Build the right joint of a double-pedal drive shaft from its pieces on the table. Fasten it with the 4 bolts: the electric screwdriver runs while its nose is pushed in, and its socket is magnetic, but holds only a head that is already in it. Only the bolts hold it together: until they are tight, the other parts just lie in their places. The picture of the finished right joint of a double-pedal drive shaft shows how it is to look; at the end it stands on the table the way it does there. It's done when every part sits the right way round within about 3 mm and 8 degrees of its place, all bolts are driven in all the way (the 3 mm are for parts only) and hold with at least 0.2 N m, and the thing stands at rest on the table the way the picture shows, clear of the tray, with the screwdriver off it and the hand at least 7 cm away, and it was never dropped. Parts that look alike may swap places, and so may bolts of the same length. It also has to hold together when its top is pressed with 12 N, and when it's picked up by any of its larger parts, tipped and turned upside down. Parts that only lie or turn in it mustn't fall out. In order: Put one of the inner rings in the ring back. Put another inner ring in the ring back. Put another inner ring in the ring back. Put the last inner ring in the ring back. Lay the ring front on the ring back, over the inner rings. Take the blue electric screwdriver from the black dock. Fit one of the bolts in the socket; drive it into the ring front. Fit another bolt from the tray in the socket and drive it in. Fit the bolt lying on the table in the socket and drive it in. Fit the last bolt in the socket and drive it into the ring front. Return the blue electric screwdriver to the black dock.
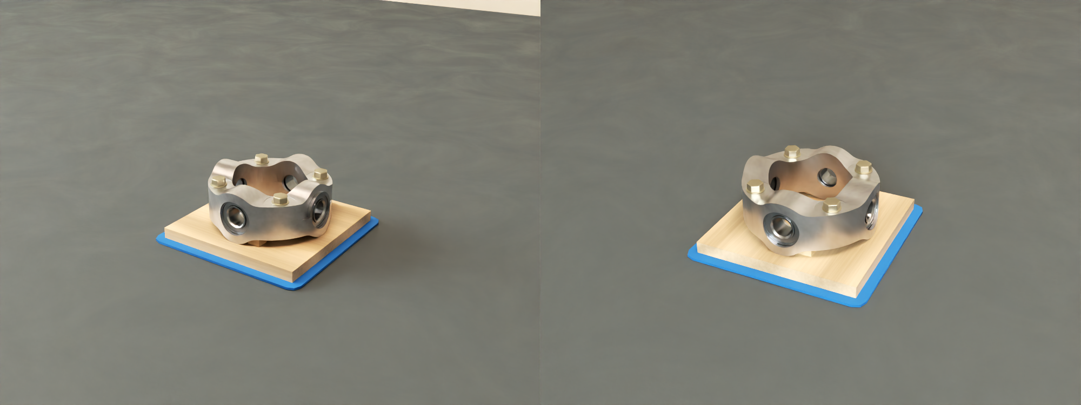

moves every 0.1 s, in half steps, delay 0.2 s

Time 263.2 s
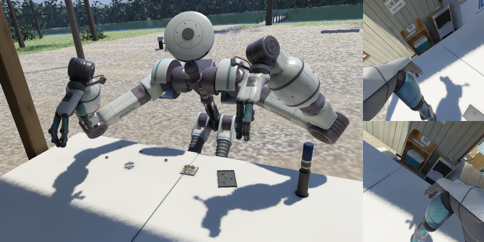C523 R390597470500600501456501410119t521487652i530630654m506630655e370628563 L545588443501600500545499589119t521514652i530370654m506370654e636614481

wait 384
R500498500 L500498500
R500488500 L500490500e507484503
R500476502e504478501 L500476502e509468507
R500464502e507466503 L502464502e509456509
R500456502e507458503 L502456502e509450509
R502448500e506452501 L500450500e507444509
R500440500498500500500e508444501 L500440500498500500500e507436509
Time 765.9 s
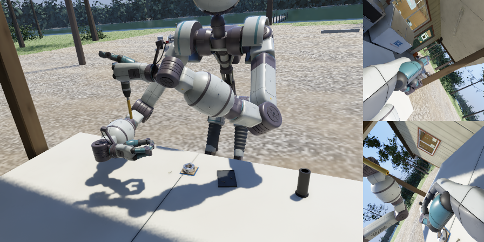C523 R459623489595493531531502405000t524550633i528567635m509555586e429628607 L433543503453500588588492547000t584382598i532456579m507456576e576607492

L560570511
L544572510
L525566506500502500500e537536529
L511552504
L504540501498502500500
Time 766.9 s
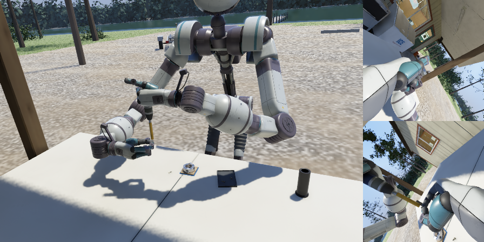C523 R459623489595497531531504405000t524550633i528567635m509555586e428627607 L450568507453499588588493547000t584382598i532456579m507456575e595624503

hold
hold
R500498500
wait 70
L500500502
L500504502
L503506504
L502506502
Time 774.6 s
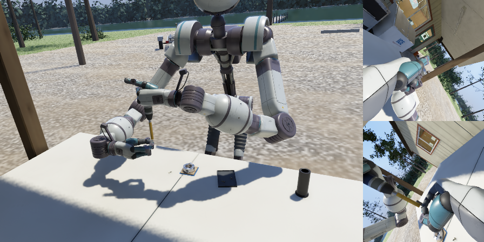C523 R459623489595497531531504405000t524550633i528567635m509555586e428627607 L450568507453499588588493547000t584382598i532456579m506456575e595624503

hold
L502502500
L500500500
L498500500
hold
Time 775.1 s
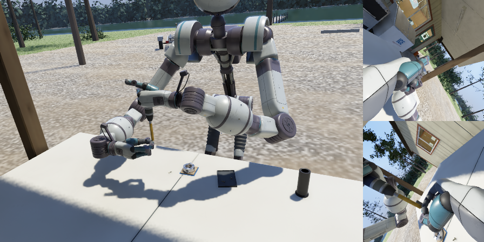C523 R459623489595497531531504405000t524550633i528567635m509555586e428627607 L451570507453499588588493547000t584382598i532456579m507456575e596625504

L498500500
hold
L502500500
L504500499
hold
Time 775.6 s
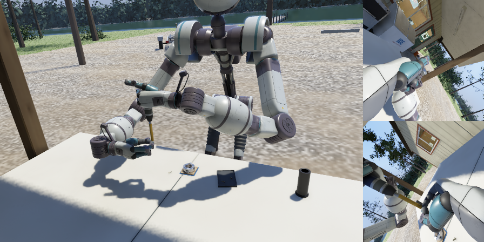C523 R459623489595497531531504405000t524550633i528567635m509555586e428627607 L450570507453499588588493547000t584382598i532456579m507456575e595625504

L500498502
L498500502
hold
hold
L500500500
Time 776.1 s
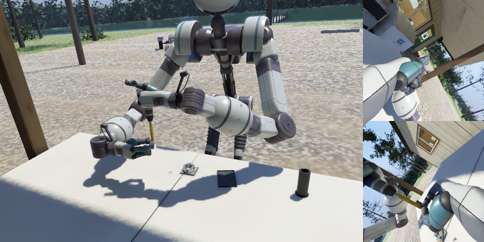C523 R459623489595497531531504405000t524550633i528567635m509555586e428627607 L450570507453499588588493547000t584382598i532456579m506456575e596625504

hold
hold
R500500500
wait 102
Rt500499500i500500501m500500503
Rm500499504
Rt500496500i499503500m500499504
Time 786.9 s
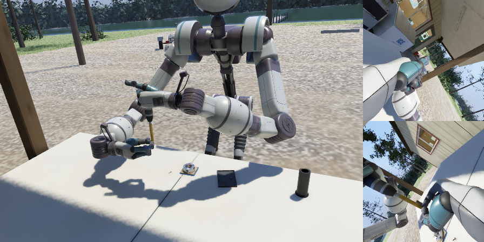C523 R459623489595497531531504405000t524550633i528567635m509554587e428627607 L450570507453499588588493547000t584382598i532456579m506456575e596625504

Rt500494501i499506500m500500503
Rm500501503
hold
hold
hold
